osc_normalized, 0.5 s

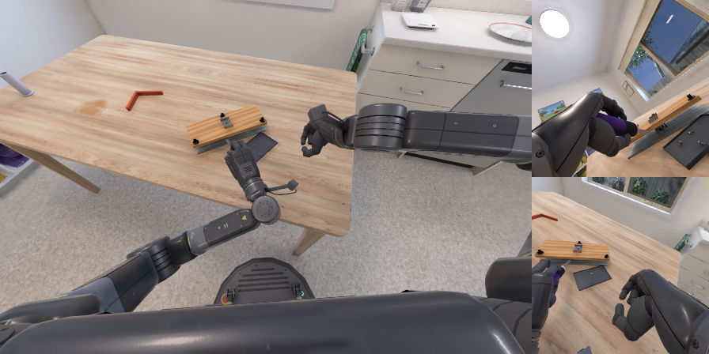R 437 -130 172, 5 38 -93, 100 -8 2, 1, tips 17 35 106, 18 59 107, 7 43 74, -10 40 66, -21 39 60. L 484 61 112, 77 39 -50, -47 -19 -86, 23, tips 16 -26 124, 23 -64 125, 6 -64 125, -10 -43 56, -22 -42 51. Base. Head -3 53. Camera 108 -6 556, 53 -3 -85, -6 -100 0

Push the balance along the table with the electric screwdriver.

[0.000, 0.000, 0.000, 0.000, 0.000, 0.000, 0.98, 0.000, 0.000, 0.000, 0.000, 0.000, 0.000, 0.000, 0.000, 0.000, 0.000, 0.000, 0.000, 0.000, 0.000, 0.000, 0.072, 0.031, 0.000, 0.000, 0.000, 0.000, 0.84, 0.000, 0.000, 0.000, 0.000, 0.000, 0.000, 0.000, 0.000, 0.000, 0.000, 0.000, 0.000, 0.000, 0.000, 0.000, 0.000, 0.000, 0.000, 0.000, 0.000]
